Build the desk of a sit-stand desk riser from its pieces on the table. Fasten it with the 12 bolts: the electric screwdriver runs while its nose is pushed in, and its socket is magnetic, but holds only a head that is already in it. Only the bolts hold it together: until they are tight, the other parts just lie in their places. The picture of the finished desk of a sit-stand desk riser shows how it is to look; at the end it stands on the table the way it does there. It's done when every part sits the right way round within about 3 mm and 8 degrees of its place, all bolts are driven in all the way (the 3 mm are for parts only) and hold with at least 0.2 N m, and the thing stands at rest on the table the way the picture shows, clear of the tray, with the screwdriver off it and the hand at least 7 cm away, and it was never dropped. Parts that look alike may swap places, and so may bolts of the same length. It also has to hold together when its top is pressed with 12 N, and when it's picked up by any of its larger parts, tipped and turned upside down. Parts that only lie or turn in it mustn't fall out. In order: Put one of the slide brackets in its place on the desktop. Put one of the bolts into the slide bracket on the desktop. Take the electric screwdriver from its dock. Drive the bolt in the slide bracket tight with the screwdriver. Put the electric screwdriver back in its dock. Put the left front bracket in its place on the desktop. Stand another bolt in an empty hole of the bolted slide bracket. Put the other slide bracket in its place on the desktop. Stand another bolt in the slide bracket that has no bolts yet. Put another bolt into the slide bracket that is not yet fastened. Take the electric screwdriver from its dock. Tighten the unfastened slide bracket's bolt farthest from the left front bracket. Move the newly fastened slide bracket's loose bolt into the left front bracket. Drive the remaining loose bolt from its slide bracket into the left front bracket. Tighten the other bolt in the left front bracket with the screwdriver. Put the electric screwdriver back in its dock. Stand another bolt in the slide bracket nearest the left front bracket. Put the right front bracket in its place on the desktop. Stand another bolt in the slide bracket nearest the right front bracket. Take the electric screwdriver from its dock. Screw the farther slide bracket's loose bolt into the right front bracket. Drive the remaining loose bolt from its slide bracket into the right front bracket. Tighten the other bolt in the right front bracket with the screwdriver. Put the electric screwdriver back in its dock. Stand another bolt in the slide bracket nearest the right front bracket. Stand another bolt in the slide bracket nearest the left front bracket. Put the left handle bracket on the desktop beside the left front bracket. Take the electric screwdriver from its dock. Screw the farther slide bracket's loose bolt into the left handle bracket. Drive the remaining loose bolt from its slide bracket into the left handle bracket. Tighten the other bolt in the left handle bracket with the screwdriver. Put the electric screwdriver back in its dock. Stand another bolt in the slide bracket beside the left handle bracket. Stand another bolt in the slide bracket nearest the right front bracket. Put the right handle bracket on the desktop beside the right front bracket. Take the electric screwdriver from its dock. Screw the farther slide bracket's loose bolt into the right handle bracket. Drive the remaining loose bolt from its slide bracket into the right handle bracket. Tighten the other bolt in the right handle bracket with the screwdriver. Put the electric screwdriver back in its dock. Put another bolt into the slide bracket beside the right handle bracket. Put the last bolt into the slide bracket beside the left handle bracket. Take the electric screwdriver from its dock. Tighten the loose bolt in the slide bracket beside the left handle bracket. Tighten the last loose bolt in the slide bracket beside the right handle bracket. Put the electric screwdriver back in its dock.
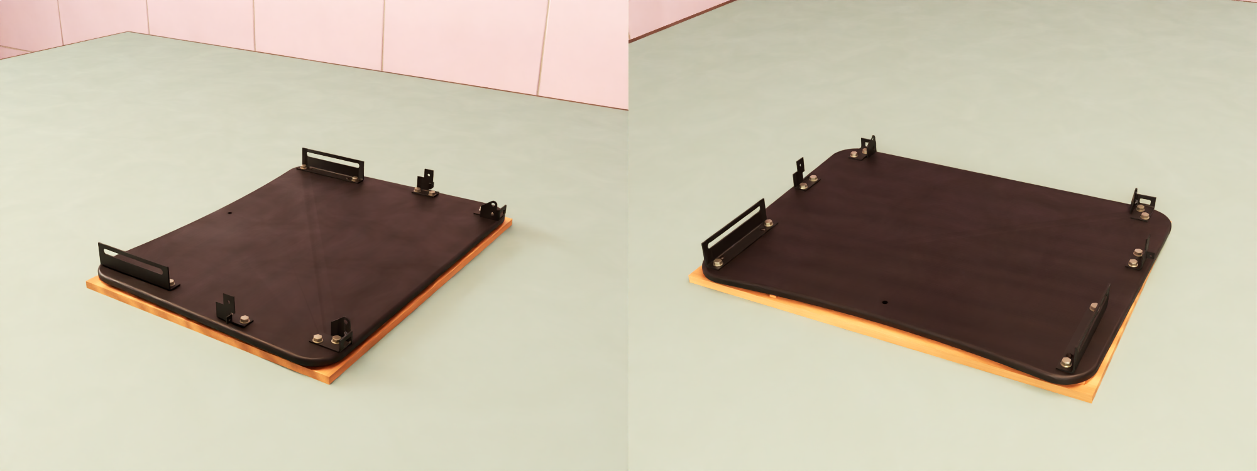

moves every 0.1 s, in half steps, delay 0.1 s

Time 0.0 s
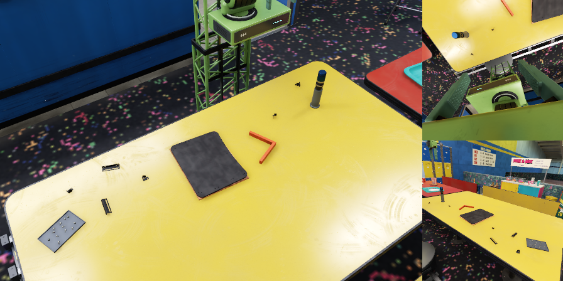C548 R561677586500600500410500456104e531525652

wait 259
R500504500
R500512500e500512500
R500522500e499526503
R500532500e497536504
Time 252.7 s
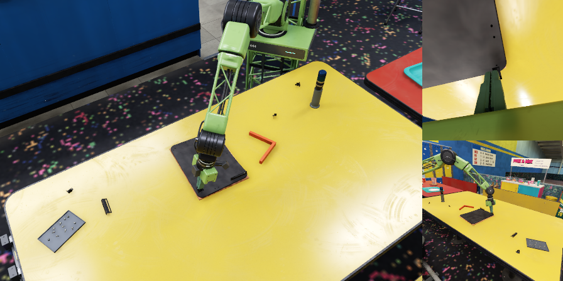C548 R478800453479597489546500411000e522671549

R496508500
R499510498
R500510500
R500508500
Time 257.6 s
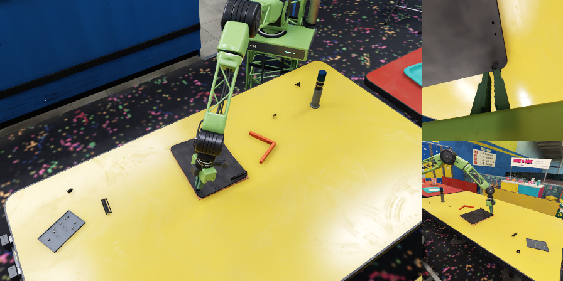C548 R477799454479597489546500411008e522670550

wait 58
R500492500
R500482500
R500466500
R500456500
R502452499
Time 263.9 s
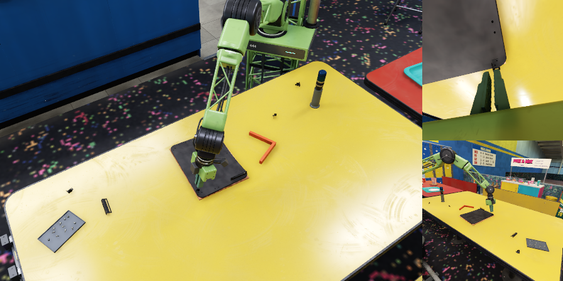C548 R477795454479597489546500411008e522668551

R502454499
R502460499
R500470500
R500484500
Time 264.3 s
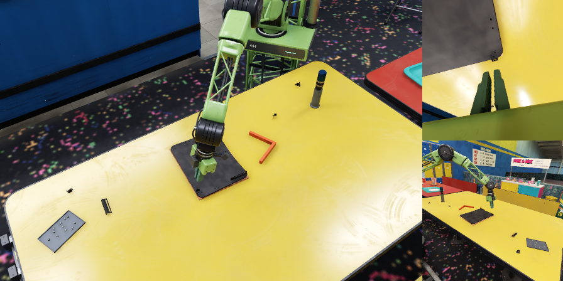C548 R477785454479597489546500411008e523662553

hold
R500498500
hold
hold
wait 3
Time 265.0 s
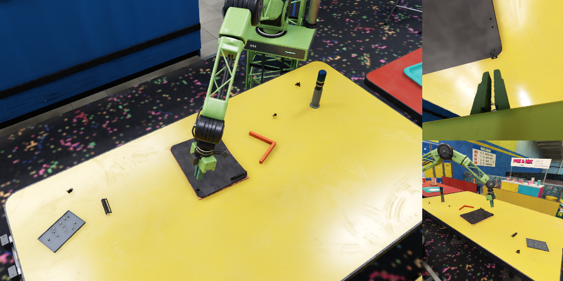C548 R477783454479597489546500411008e523661554

hold
B503498500
B507495500
R499500498 B513491500
B518487500
B522483501
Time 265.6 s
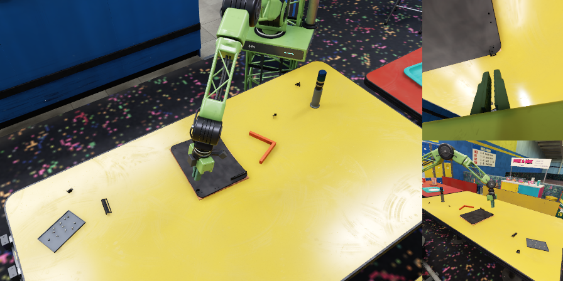C548 R474783452479597489546500411008e521661552

B527479501
B532476501
B536473500
B539470500
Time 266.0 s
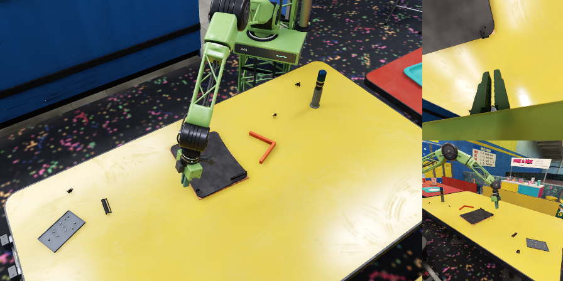C548 R463783444479597489546500411008e509661544

B543467501
B547464501
B550462501
B552460501
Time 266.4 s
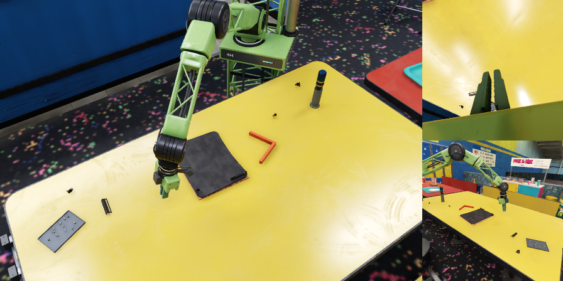C548 R444783431479597489546500411008e489661532

B554458501
B556457501
B557457501
B558456501
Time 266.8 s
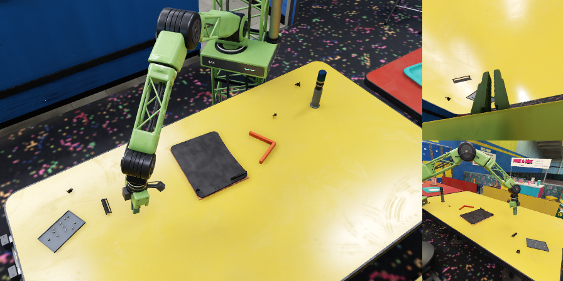C548 R419783415479597489547500412008e465661516

R500500500 B558455501
B558455501
B557455501
B556456502
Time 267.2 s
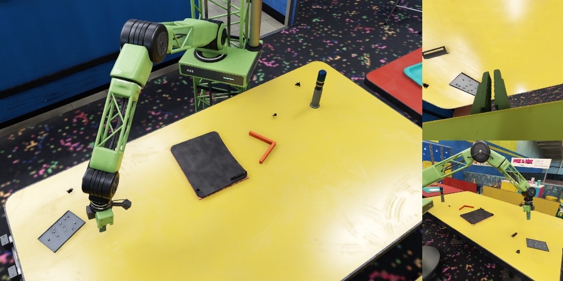C548 R393783398479597489547500412008e438661499

B555458501
B553459501
B551460501
B548462501
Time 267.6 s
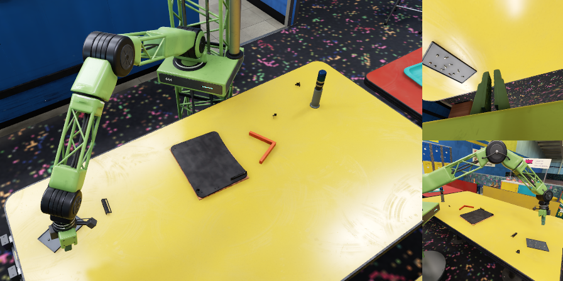C548 R368783382479597489547500412008e413661482

B545465501
B541468501
B538471501
B534474501
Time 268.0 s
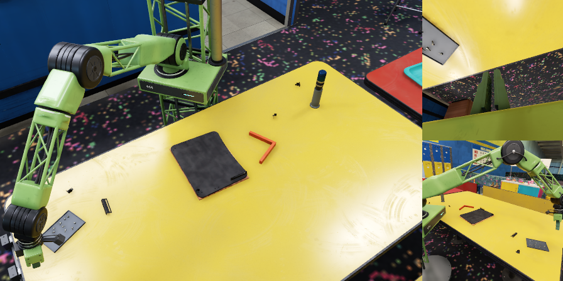C548 R348783368479597489548500412008e392661469

B529476500
B524480500
B520485500
B516488501
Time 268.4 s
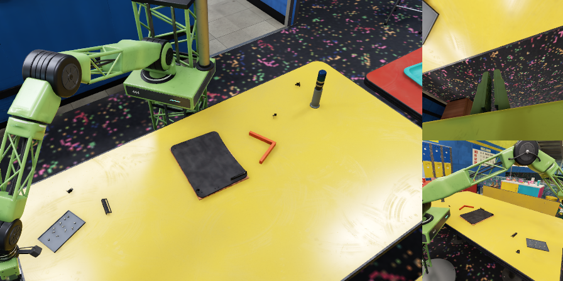C548 R334783359479597489548500412008e378661460

B510492500
B505496500
hold
hold
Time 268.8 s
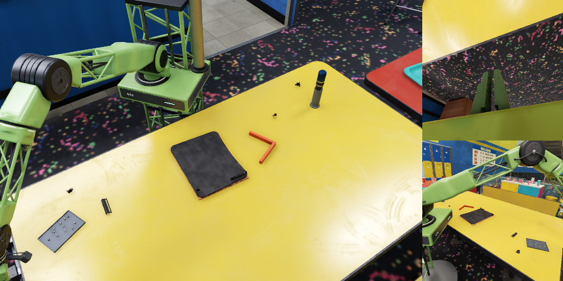C548 R329783356479597489548500412008e373661457

hold
hold
hold
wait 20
R501500506502506499500
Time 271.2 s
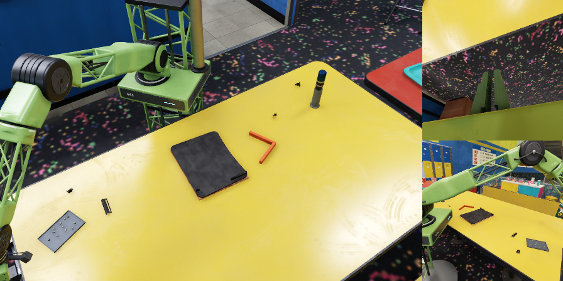C548 R329783356479597489548500412008e373661457

R503500512504512500503
R506502522507520501500
R508506530510526502505
R507506534512532503500
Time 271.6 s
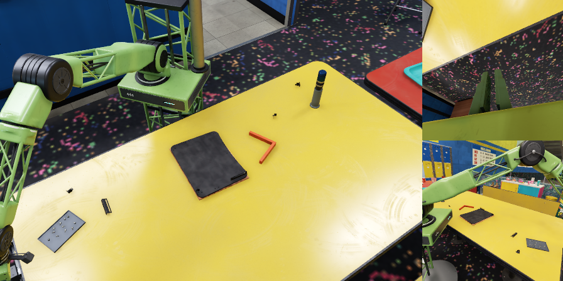C548 R330784359478597495538504407014e374661456

R508508536513534505500
R507508537513534505500
R507508539514534507504
R507510539513534509500
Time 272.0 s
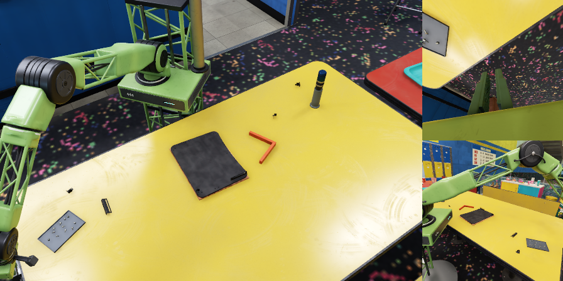C548 R332785367476596510513513402017e376663455

R509512538514532511503
R507512537512532512500
R507512534513532514500
R507510534513532514500
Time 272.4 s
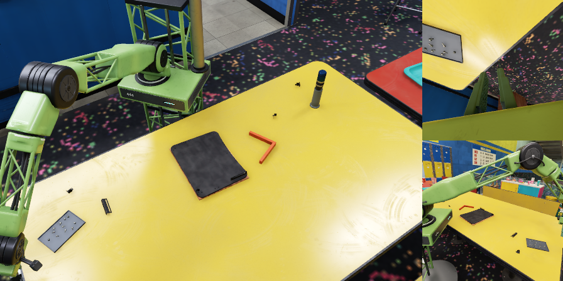C548 R333787375472593525487522403020e378665453

R507510534512532516505
R505512538513530518500
R505512538511528519500
R506514535512528521500
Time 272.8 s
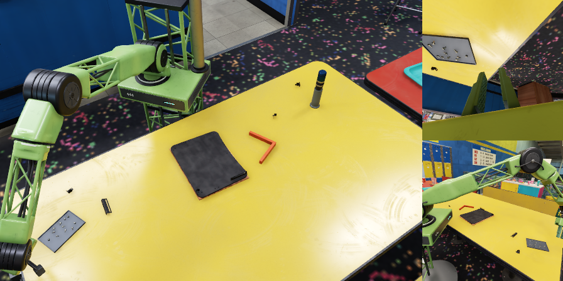C548 R335790383469586540462528412025e380670450

R507512534513528523500
R508516531513528523500
R507514532511526523504
R508514531510524526500
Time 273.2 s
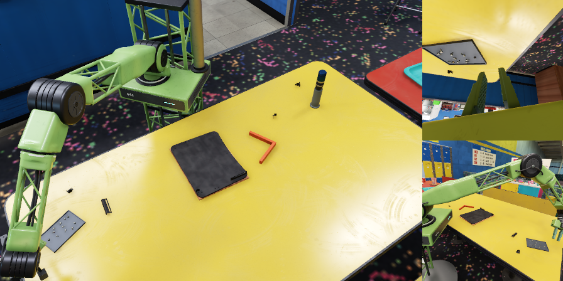C548 R336793390465576554440527424025e382676447

R509516533510524526500
R507518534511522528497
R506516535511522528500
R508516531511520528500
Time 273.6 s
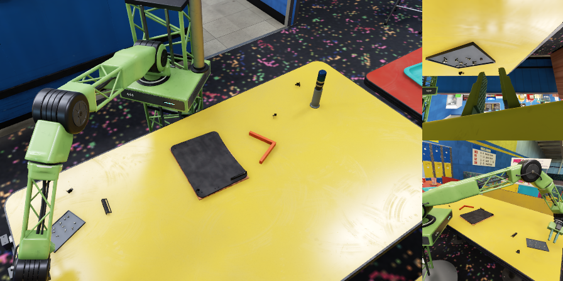C548 R338796398461564566424518438026e384682444

R508516530511518528500
R508514527510516526500
R507514523509512523500
R504512518506508517500
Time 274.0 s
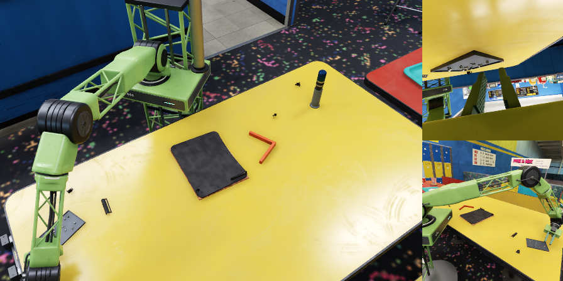C548 R340799404459551576414506449026e385690441

R503508512504506513500
hold
hold
hold
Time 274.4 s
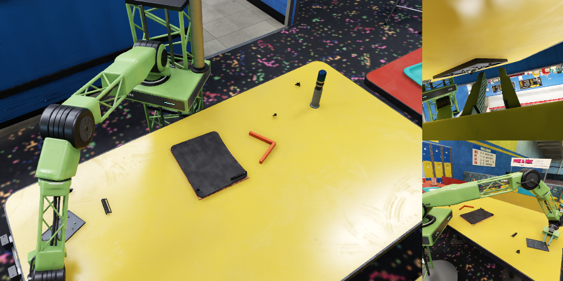C548 R341801406458546578412500452026e386694439

hold
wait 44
R500500500500500500484
R501502502500508500500
R502504504500516500500
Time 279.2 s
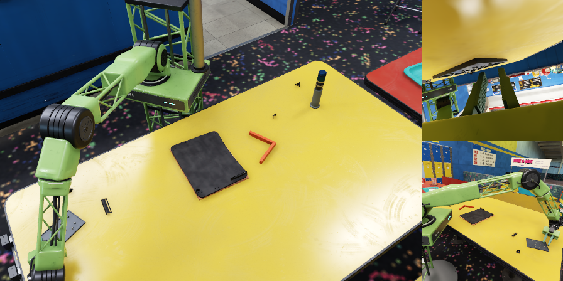C548 R341800406458546579412500453017e386694439

R500506504500518500500
R503506505500518500500
R503506505500516500500
R498508505500510500500
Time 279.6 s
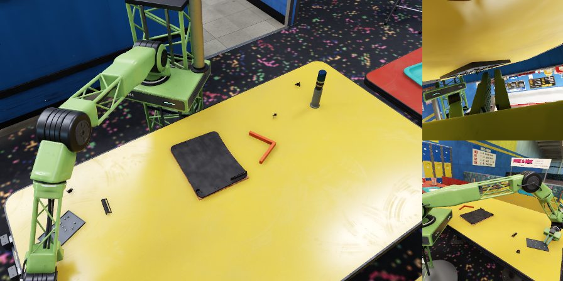C548 R341802407469546583406500465009e382697439

R497508504500506500500
R497508504
R499508503
R499504503
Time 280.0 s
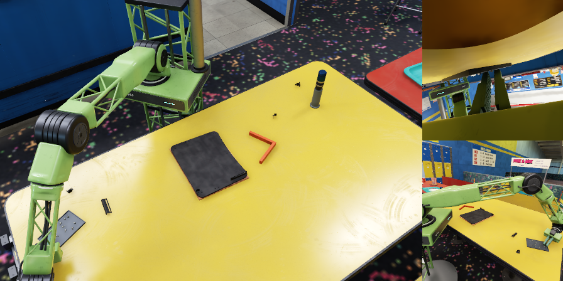C548 R341803408472546585405500469009e380700439

hold
R498502501
R498504501
R499504503
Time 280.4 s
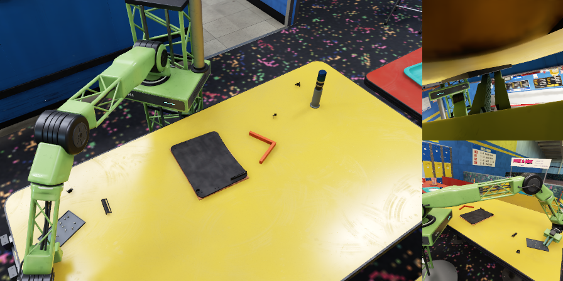C548 R340804408472546584405500469009e380700439

R499504503
R497506504
R500500500
hold
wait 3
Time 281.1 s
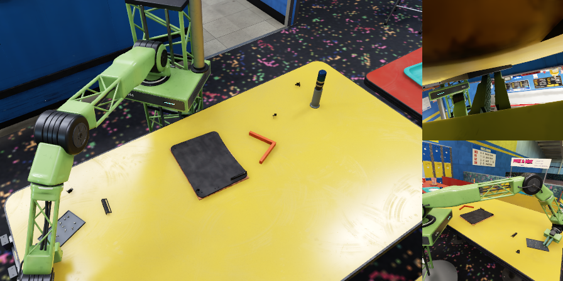C548 R340804408472546585405500469009e380700439

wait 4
R500500500500500500491
hold
hold
hold
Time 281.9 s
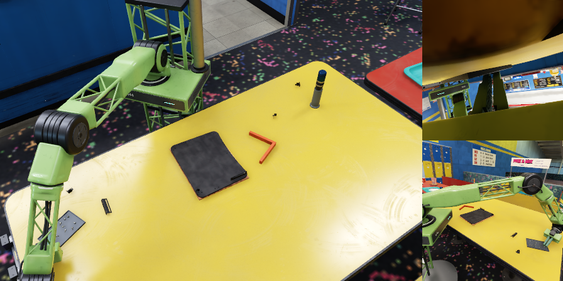C548 R340804408472546584405500469005e380700439

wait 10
R500498500
R500488500
R500472500
R498450501
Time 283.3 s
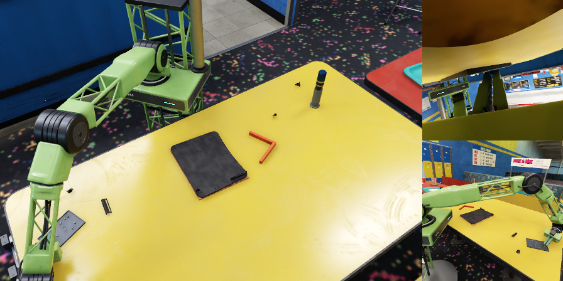C548 R340802408472546584405500469005e380699439

R498436501
R497432499
R499440498
R499454498
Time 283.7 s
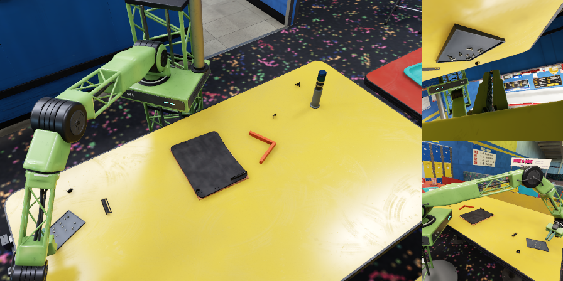C548 R340789408472546584405500469005e380690442

R500468500
R500486500
hold
R500500500
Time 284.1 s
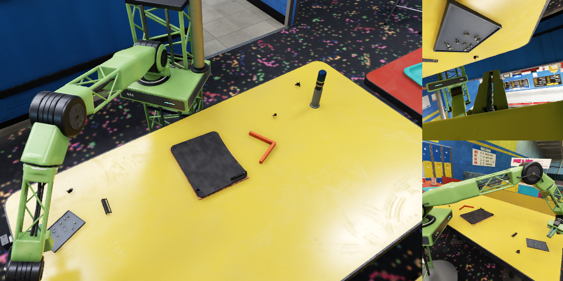C548 R340784408472546584405500469005e381685444

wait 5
B499500500
B496503500
B491508500
B484513500
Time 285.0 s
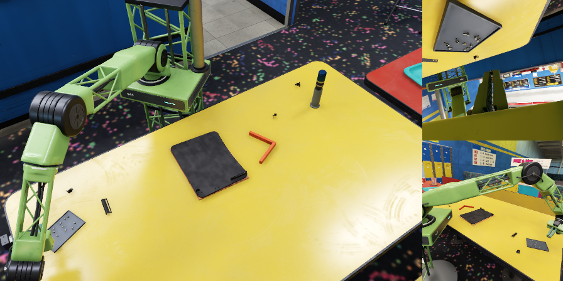C548 R340784409472546585405500469005e381685444

B478517500
B472522499
B467526499
B462530499
